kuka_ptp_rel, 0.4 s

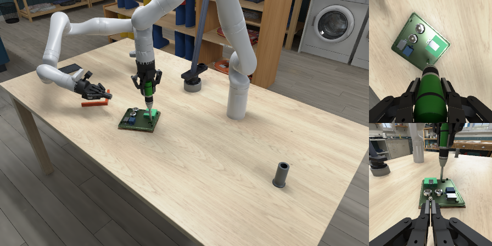R joints -37 84 -58 79 -3 76 117, 462 -159 103, -48 83 -27, 87 50 0, 2. L joints 17 25 -29 101 14 57 59, 392 68 192, 0 -1 -100, -94 35 0, 40. Camera 1103 898 831, -60 -52 -61, -66 75 0

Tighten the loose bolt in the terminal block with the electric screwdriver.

R: GRIP(0.0)
L: PTP_REL {A1 0.03, A2 0.19, A3 0.09, A4 0.48, A5 0.17, A6 -0.64, A7 -0.13}
L: GRIP(29.7)
